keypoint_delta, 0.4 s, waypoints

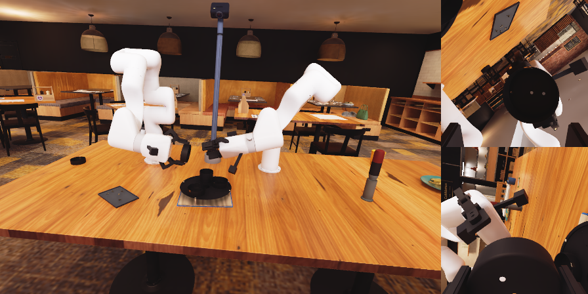R -133 285 804, 98 16 -8, -17 97 -17, 72. L -33 277 813, -96 26 7, -23 -63 -74, 87. Camera 488, 1 30 95, 100 -4 0

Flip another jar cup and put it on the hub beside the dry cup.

R555507506487470484518456515 L536523493508501476477396528
